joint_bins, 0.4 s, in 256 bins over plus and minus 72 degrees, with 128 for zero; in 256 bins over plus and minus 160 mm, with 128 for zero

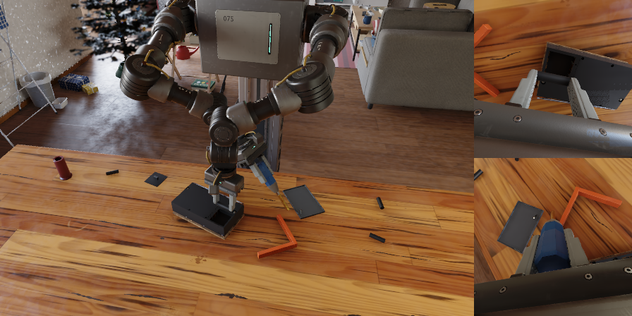R joints 82 0 -120 108 -24 -35 -72, 403 132 160, 22 61 -77, 94 -34 0, 34. L joints 86 1 -112 76 -65 1 -29, 534 27 137, 0 -4 -100, -27 -96 4, 47. Torso joints 826. Base. Camera 1225 274 892, -75 -22 -62, -27 96 -2

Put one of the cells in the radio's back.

128 128 128 128 128 128 128 0 120 120 123 112 132 129 122 87 128 128 128 128
